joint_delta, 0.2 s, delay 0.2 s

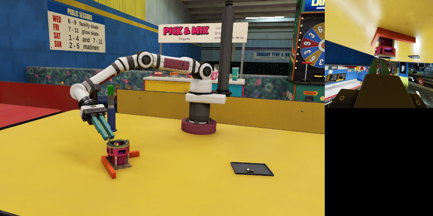R joints 44 76 46 26 103 23, 502 -203 96, 45 75 -48, -86 50 -1, 11. Camera 1145 196 340, -93 -31 -20, -32 95 2

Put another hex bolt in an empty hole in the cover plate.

R501509496501497497496
